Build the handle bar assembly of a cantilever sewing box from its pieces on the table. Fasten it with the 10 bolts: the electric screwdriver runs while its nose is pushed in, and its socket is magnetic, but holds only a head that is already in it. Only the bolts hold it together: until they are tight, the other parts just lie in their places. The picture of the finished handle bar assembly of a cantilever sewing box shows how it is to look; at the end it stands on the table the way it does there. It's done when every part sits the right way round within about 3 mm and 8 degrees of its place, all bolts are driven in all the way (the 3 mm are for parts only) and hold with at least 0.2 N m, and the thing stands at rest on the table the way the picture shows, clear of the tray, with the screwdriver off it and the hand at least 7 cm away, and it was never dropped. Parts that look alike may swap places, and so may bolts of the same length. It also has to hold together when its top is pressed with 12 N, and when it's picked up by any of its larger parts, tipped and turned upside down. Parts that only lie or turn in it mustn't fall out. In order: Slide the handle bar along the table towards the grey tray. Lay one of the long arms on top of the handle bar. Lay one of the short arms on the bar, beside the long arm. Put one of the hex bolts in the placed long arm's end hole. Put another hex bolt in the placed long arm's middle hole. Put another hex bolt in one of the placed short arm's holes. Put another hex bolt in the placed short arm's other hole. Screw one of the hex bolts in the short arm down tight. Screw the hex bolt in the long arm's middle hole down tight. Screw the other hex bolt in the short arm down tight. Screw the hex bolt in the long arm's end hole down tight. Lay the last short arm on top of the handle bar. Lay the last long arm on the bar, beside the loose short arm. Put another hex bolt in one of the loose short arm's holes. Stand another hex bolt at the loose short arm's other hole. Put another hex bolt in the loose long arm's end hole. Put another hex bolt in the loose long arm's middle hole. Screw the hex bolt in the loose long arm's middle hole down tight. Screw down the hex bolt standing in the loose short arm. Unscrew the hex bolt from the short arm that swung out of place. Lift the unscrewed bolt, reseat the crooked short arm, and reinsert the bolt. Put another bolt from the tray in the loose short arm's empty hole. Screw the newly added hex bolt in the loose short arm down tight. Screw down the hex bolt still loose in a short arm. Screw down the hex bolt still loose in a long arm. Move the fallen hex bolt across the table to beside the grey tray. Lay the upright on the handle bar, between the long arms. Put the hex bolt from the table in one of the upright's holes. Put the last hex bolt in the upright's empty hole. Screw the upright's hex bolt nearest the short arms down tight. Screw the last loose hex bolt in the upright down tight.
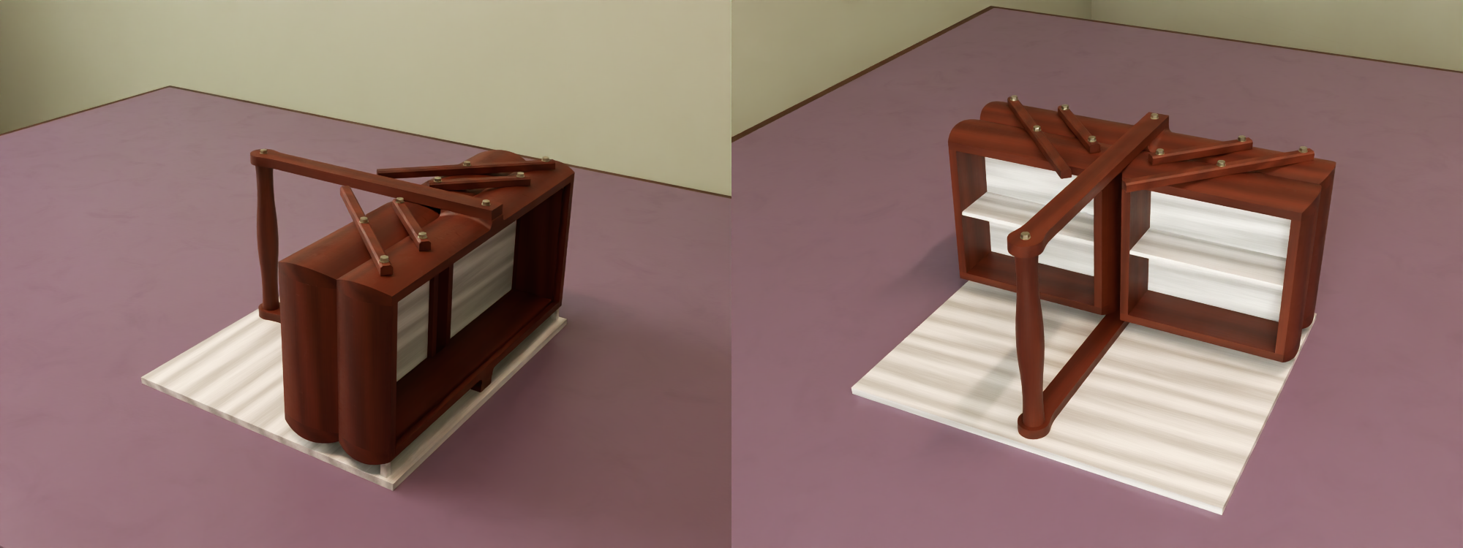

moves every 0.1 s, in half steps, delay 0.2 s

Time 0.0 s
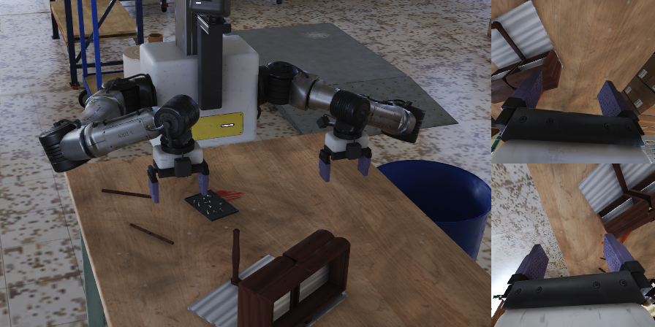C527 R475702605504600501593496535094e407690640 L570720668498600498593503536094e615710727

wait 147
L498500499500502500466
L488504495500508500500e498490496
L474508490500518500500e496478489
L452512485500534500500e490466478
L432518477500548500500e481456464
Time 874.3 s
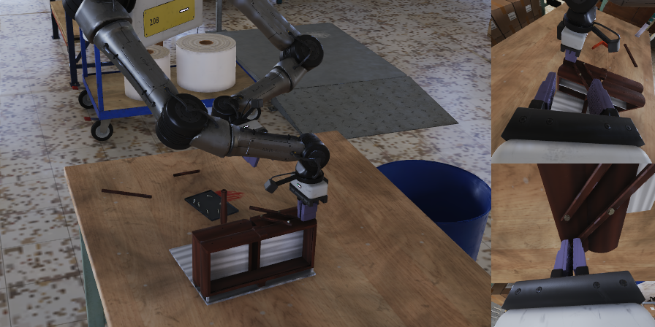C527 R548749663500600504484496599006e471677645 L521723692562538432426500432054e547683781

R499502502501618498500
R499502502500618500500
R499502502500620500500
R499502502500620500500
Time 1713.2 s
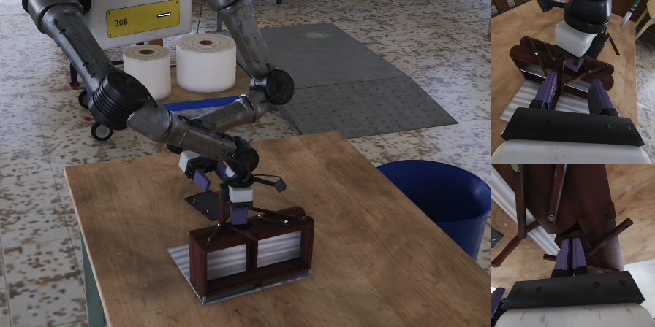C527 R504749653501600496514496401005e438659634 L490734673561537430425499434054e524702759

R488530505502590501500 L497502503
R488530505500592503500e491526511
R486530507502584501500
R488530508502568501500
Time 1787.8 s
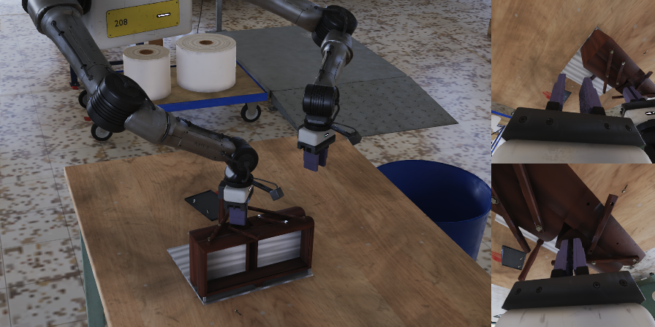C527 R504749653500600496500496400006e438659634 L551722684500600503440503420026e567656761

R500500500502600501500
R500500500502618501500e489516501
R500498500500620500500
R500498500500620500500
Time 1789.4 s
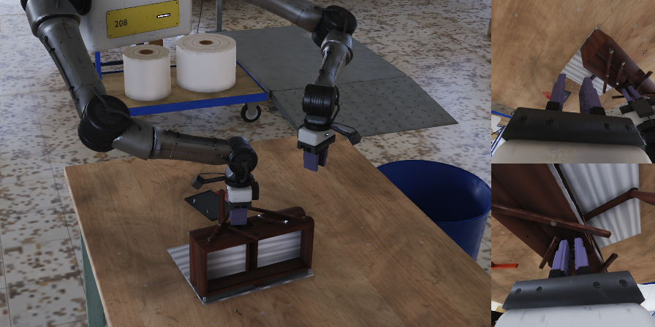C527 R505749657501600504509496600010e428676640 L551722684500600503440503420026e567656761

R500500500500618500500
R499500502500618500500e490524520
R500500500500620500500
R500500500500620500500
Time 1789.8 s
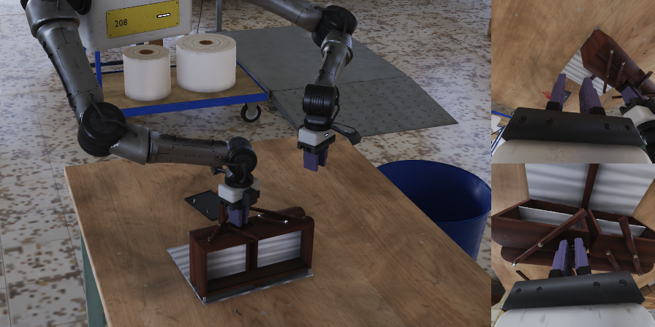C527 R506749655504600502583495555010e426682644 L551722684500600504440503420026e567656761

R500500500499618502500
R500500500499618502490e495526527
R500500500498620499500
R500500500498618499500
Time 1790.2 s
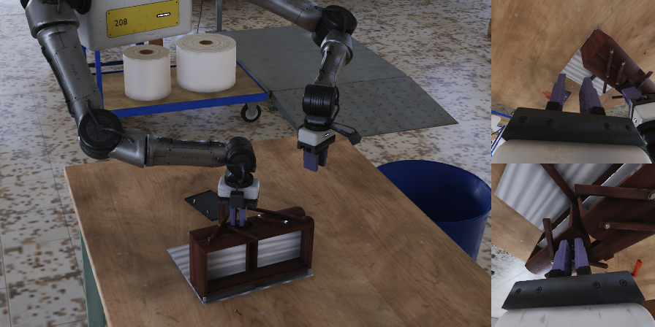C527 R506749653503600498591496459010e424688651 L551722684500600504440503420026e567656761

R499502502500588500500
R503500500500540500500e501504508
hold
hold
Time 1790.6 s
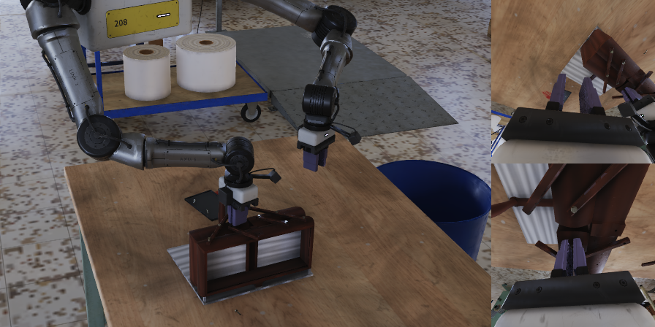C527 R504749653502600497559496419006e423692656 L551722684500600503440503420026e567656761

hold
hold
hold
hold
hold
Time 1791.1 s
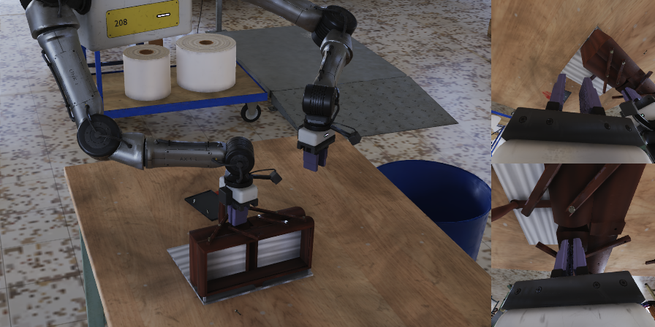C527 R504749653502600497559496419006e423692656 L551722684500600503440503420026e567656761

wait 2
R503500500500476500500
R503500500500430500500
R503500500501394498500
R503500500501380498500e506470463
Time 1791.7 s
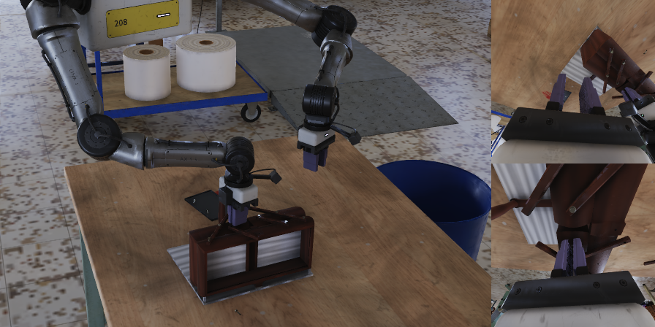C527 R505749653502600497569496428006e423691654 L551722684500600503440503420026e567656761

R503500500500378500500
R502500501500378500500
R500500500500380500500e508470470
R500500500501382498500
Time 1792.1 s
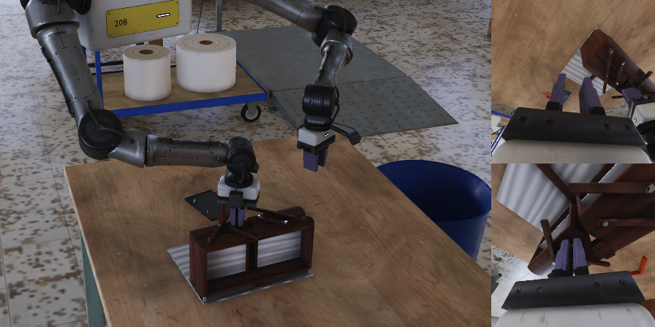C527 R506749654504600500600496508006e425685647 L551722683500600503440503420026e567656761

R499500502500382500500
R499500502500382500500
R497500500500380500500e514468478
R497502500500380500500
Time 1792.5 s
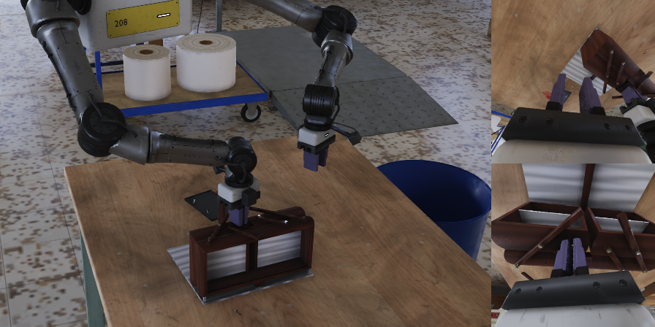C527 R506749656503600503557496582006e427679642 L551722684500600503440503420026e567656761

R497502500499380502500
R497502500499382502500
R498502499500380500500
R498502499500380500500e515472486
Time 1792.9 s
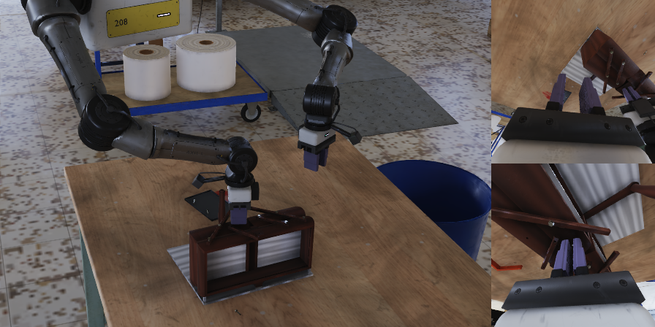C527 R505749657500600504470496595006e430673638 L551722684500600503440503420026e567656761

R497502497500382500500
R497502497498382499500
R500502497498380499500
R500502497500380500500e517476493
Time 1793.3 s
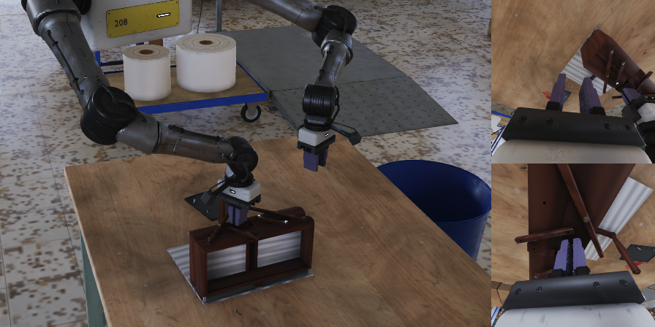C527 R503749657497600503407496537006e432668636 L551722684500600504440503420026e567656761

R501502496498382499500
R501502496498382499500
R503502497498380499500
R503502497498380499500e515478498
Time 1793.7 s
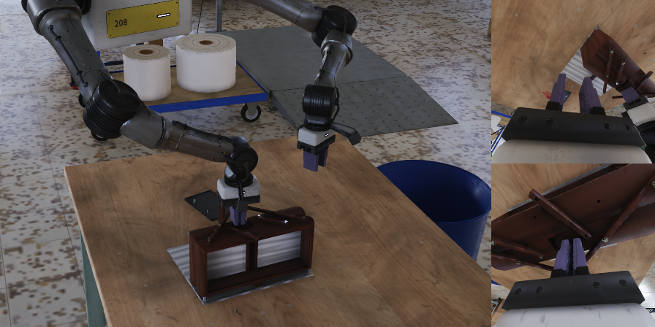C527 R502749655497600499419497441006e435663634 L551722684500600504440503420026e567656761

R501502498498380499500
R503502500498380499500
R503502500500426500515
R503502500500520500504
